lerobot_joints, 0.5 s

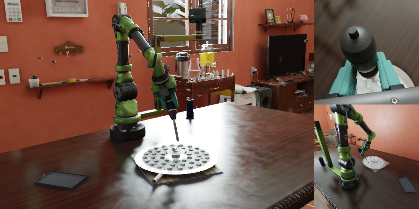R joints -1 -4 -8 128 4 80 1, 254 60 939, -10 44 -89, 71 66 25, 36. Camera 1256 -786 1228, -77 60 -21, 62 79 -3
{"j1.pos": -0.6, "j2.pos": -3.7, "j3.pos": -7.8, "j4.pos": 128.3, "j5.pos": 4.2, "j6.pos": 80.0, "j7.pos": 1.3, "grip.pos": 39}

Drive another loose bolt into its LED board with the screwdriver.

{"j1.pos": -2.8, "j2.pos": -6.6, "j3.pos": -5.1, "j4.pos": 133.0, "j5.pos": 0.8, "j6.pos": 74.6, "j7.pos": -0.4, "grip.pos": 28}
